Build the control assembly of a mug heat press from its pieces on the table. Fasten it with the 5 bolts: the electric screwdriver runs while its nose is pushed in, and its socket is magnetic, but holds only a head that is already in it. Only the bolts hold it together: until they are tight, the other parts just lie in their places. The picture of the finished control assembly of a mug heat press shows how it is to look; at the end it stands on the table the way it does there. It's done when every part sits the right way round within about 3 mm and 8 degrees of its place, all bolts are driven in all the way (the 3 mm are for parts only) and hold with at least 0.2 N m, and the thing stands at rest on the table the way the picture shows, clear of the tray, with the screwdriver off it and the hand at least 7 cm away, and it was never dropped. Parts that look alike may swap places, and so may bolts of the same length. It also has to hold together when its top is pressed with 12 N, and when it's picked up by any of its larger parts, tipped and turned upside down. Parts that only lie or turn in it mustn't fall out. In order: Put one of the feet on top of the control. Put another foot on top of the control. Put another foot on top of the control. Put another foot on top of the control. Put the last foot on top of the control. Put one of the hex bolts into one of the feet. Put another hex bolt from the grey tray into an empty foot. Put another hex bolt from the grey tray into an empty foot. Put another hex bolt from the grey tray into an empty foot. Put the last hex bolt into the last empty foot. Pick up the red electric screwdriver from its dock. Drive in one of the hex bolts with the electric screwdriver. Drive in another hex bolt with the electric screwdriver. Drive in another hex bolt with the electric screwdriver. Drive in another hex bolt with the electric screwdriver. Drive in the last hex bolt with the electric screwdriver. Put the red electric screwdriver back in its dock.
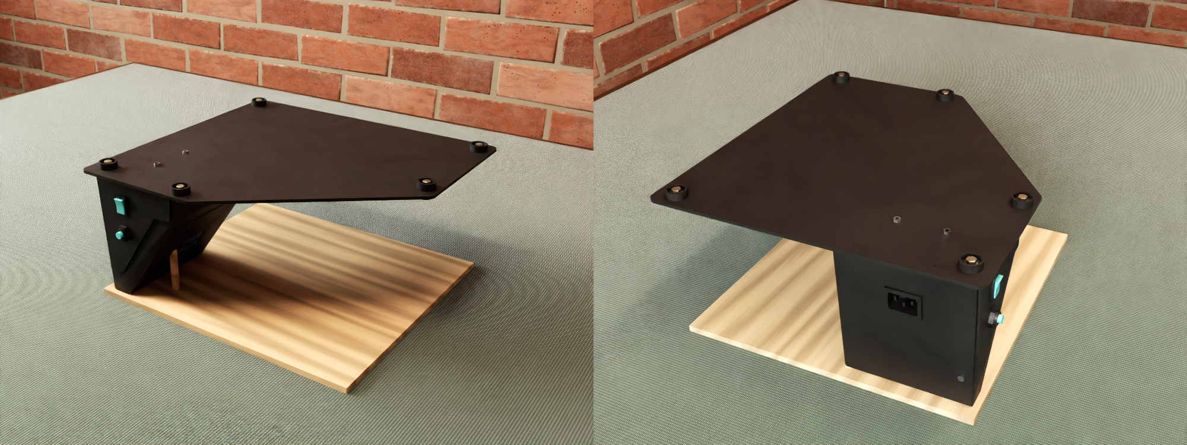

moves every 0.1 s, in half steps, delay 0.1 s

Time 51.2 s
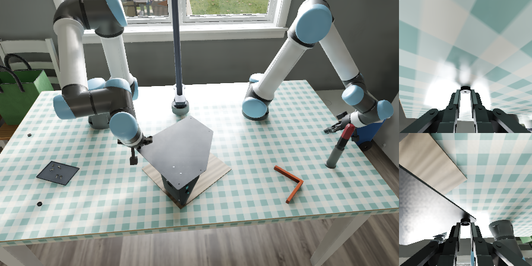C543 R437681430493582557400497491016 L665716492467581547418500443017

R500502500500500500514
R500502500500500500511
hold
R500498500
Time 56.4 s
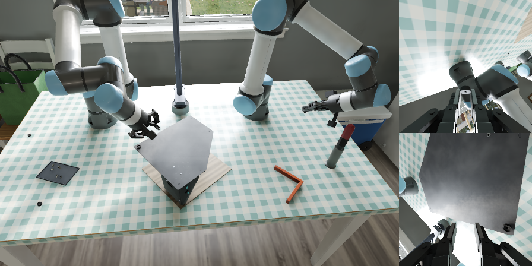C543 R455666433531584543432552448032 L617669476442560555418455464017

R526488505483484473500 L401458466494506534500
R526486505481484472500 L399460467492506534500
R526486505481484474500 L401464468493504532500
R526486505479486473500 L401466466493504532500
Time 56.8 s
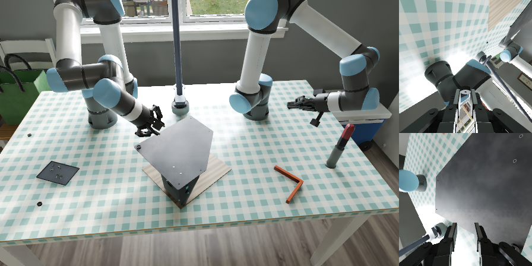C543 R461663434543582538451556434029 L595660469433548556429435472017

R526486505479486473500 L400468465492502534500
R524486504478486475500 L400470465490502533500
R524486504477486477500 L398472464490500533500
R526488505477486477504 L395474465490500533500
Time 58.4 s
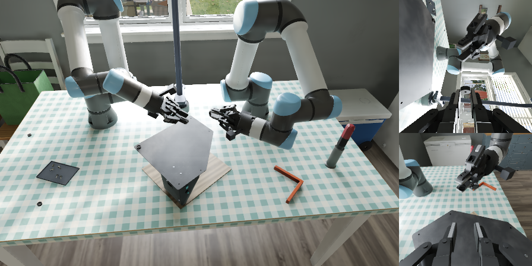C543 R486653438580559508509501400030 L511651442414501551499400499017

R514498502 L485504494
R508500501 L493502497
hold
R501500498 L500500500
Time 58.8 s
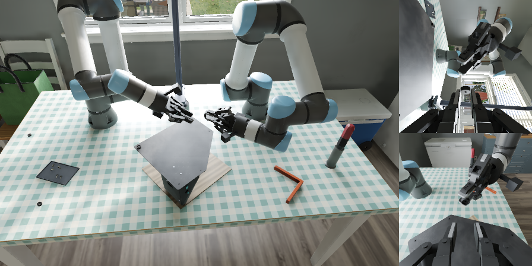C543 R489653438581559507509500400030 L508651440413500550500400500017

hold
hold
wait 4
R512498503
R527496503
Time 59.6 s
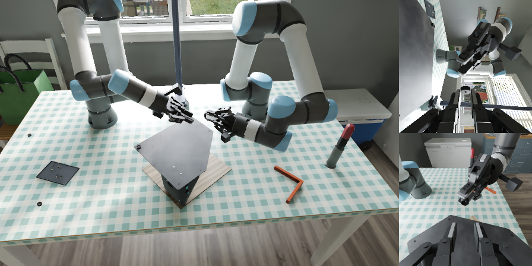C543 R489653438581558507509501400030 L508651440413500550500400500017

R533496504
R531496505
R527498503
R523500501
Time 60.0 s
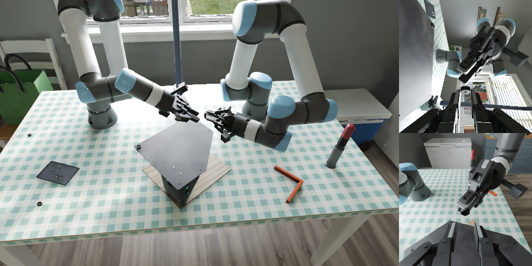C543 R496652439581559508509501400030 L508651440413500550500400500017

R519498502
R514498502
R506500501
hold
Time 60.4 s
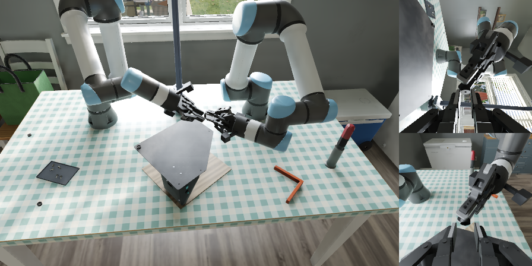C543 R500652439581559507509501400030 L508651440413500550500400500017

R500500500
R500500500498500499479
hold
hold
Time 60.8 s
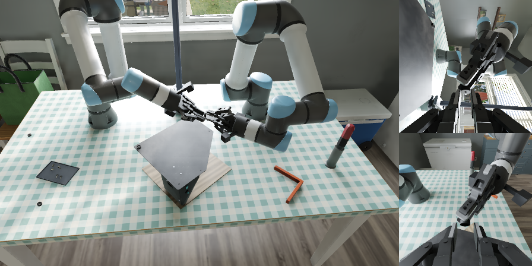C543 R500652439581558507509500400017 L508651440413500550500400500017

hold
hold
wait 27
L500500500500500500515
hold
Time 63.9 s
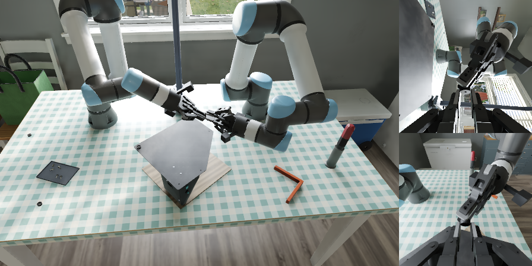C543 R500652439581558507509500400016 L508651440413500550500400500017

hold
hold
R496500500 L506500501
R483500499 L523500503
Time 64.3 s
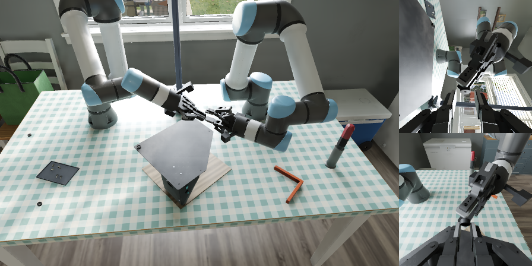C543 R500652439581558507509500400016 L508651440413500550500400500032

R472500494501500503500 L528504512500504496500
R467504486500500511500 L511512529500510485500
R471510477498500521500 L489518545500516474500
R478514466498500530500 L472522553498518469500
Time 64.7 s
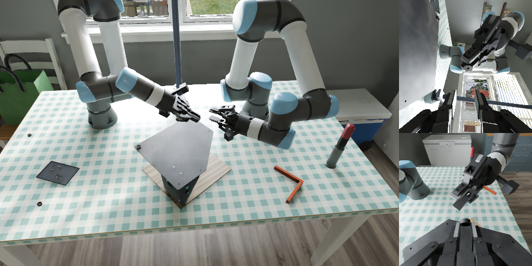C543 R494652437578562507509500400016 L511653444416506554492400500032

R485516463499500532500 L463524556497516466500
R488516462496500533500 L461522555497516466500
R490516463495500533500 L462520551495516465500
R492516464495502531500 L465522550495514465500
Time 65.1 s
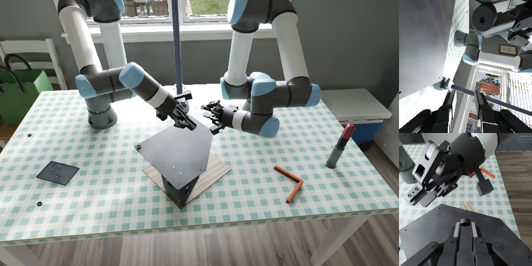C543 R491656429561579506509500400016 L503659457428526564468405503032

R492516464497502532500 L465520550495512465500
R493516462496500533500 L464520552494512465500
R493514462495500533500 L465520550494512465500
R492514464495500531500 L465522550494512465500
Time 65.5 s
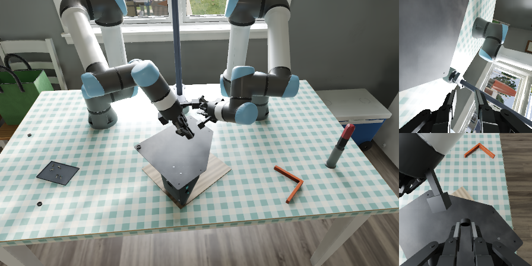C543 R489659421541591504509500400016 L496663468444546570445417511032

R492516464497500532500 L465522550491512466500
R493516462497500532500 L463522549491510466500
R493514462497500532500 L464522548491508466500
R492516464497500532500 L465522550491508466500
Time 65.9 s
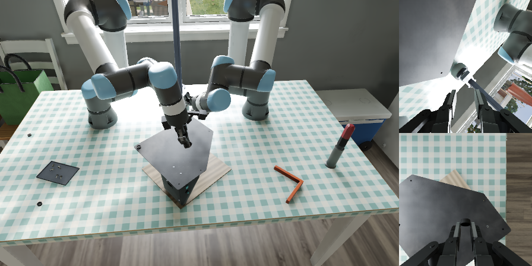C543 R487663412519598502509500400016 L488668479465561571427435520032

R491516461495500533500 L465520550488510467500
R493514462495500531500 L463520549488508467500
R492514464497500532500 L463520549488508467500
R492514464497500532500 L463522549486508468500
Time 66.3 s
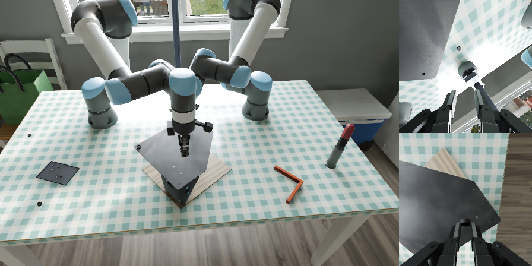C543 R485666404495600499509500400016 L480673490488573567414458530032

R492514464497500532500 L466522548486506468500
R493514462496500533500 L467528547486506468500
R493516462496500533500 L470536539485508469500
R493516462495500531500 L480546531486506472500
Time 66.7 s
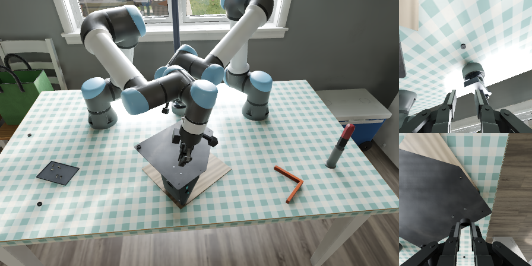C543 R483669396471596497509500400016 L472679500512580558409485539032

R491516461495500531500 L488554519488504477500
R492520464497500532500 L496564509494502489500
R493522471498500530500 L501570503
R496526479499500523500 L503568499500500500500
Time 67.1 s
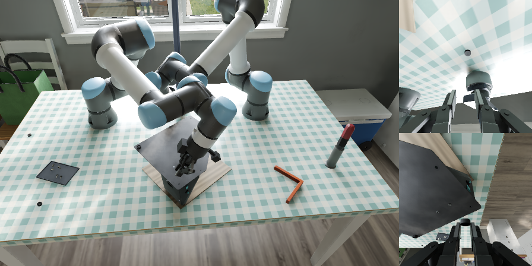C543 R481672387450587495509500400016 L470692504525581552409501542032

R497528488497500516500 L501560498
R498526495499500508500 L498544499
R500520500 L498530499
R500514500 L500518500
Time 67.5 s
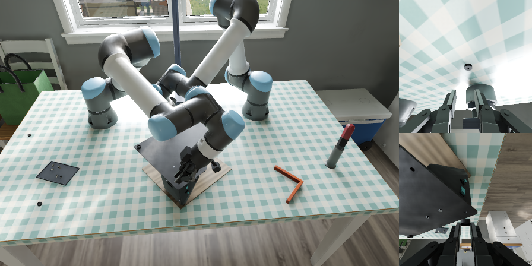C543 R481678385442581494509500400016 L470704503525581553409501542032

R500508500 L500510500
hold
hold
hold
L500500500
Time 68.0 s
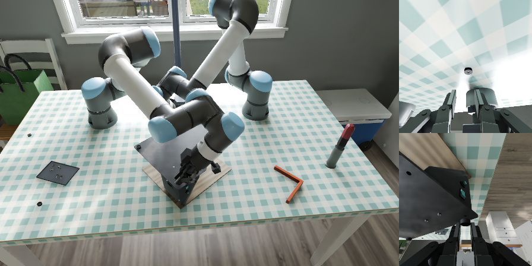C543 R481679385442581494509500400016 L470706503525581552409501542032

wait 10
R500502500
R500504500499500497500
R498504499
R500504500
R500504500
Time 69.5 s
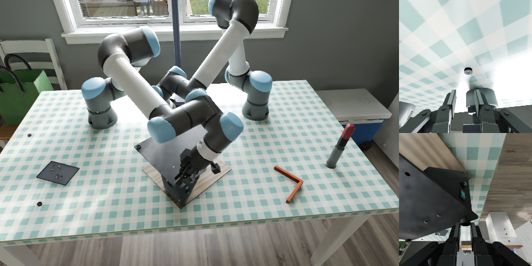C543 R480680385443582494509499400016 L470706503525582552409501542032

R500504500
R500504500
R500506500
hold
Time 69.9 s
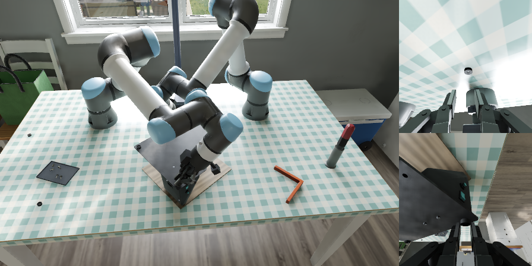C543 R480681385443582494509499400016 L470706503525582552409501542032

R500504500
R500504500
R500506500
R500506500
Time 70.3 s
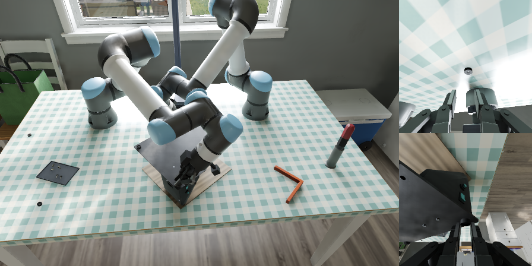C543 R480681385443582494509499400016 L470706503525582552409501542032

hold
hold
hold
R500504500
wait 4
R500504500500500500514
R500504500500500500511
hold
hold
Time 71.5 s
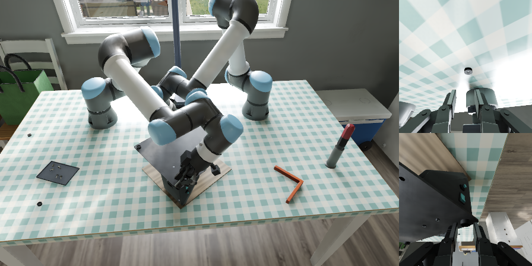C543 R481682385443582494509499400027 L470706503525582552409501542032

R500494500
R500492500
hold
hold
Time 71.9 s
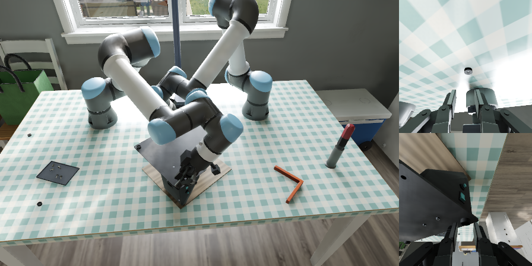C543 R481681385443582494509499400028 L470706503525582552409501542032

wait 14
L500502500
L497512503
L495526507
L496530505
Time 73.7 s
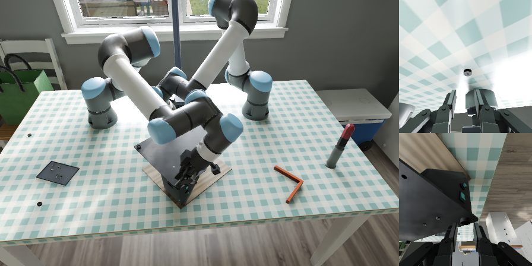C543 R481681385443582494509499400028 L470707504525582552409501542032

L498528504
L499526502
L499526502
L500518500
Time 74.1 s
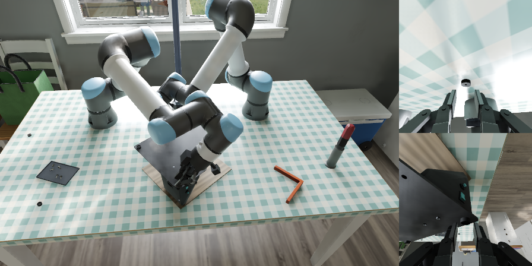C543 R481681385443582494509499400028 L469714505525581553409501542032

L500512500
hold
hold
L500500500499500502478
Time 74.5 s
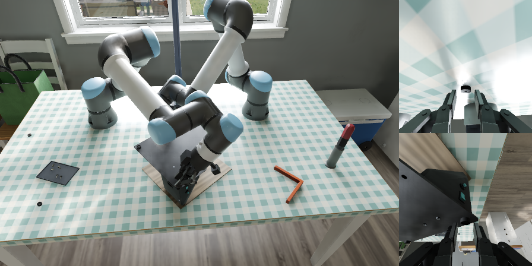C543 R481681385443582494509499400028 L469716505525581552409501542032

hold
hold
hold
hold
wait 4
